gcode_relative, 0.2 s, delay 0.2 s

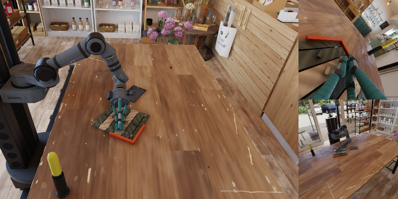R 576 -292 32, 2 -94 -35, 1 -35 94, 9. Base. Camera 624 -1090 802, 9 80 -60, 100 -6 6

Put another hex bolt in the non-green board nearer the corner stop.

G91 G1 X0.4 Y0.5 Z-2.1 A0.0 B0.0 C0.0 S7.3
